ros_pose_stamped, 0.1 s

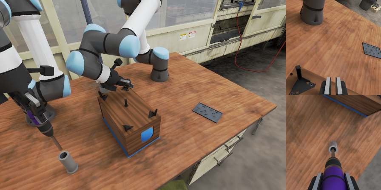R 462 -311 1098, 0 0 -100, 86 51 0, 34. L 313 43 974, -7 73 -68, 86 38 33, 7. Camera 861 -183 1394, -67 38 -64, 50 87 -2
right_pose: {position: {x: 0.4622, y: -0.3106, z: 1.0976}, orientation: {x: 0.495, y: 0.869, z: 0.001, w: 0.000}}
right_gripper: {position: 0.0336}
left_pose: {position: {x: 0.3128, y: 0.0428, z: 0.9739}, orientation: {x: -0.445, y: -0.800, z: -0.331, w: 0.229}}
left_gripper: {position: 0.0072}

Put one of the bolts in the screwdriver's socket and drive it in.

right_pose: {position: {x: 0.4542, y: -0.2775, z: 1.1276}, orientation: {x: 0.461, y: 0.888, z: 0.001, w: 0.000}}
right_gripper: {position: 0.0238}
left_pose: {position: {x: 0.3352, y: 0.0635, z: 0.9695}, orientation: {x: -0.386, y: -0.845, z: -0.308, w: 0.205}}
left_gripper: {position: 0.0086}
